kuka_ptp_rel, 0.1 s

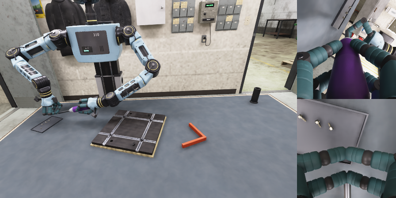R joints 50 68 -85 120 -119 68 63, 348 -248 35, 0 4 -100, -99 11 0, 0, tips 19 -6 108, 19 5 107, -19 5 107, -19 -5 107. L joints 38 36 -82 92 140 -31 104, 362 -71 87, -6 -96 -26, 46 -26 85, 9, tips 21 12 130, 19 -13 130, -19 -7 128, -19 7 128. Torso joints 725. Base. Camera 1162 385 548, -89 -4 -46, -2 100 -5

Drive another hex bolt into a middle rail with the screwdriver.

R: PTP_REL {A1 -0.02, A2 -0.09, A3 -0.01, A4 -0.04, A5 -0.04, A6 0.01, A7 0.06}
R: GRIP(0.1)
L: GRIP(0.0)
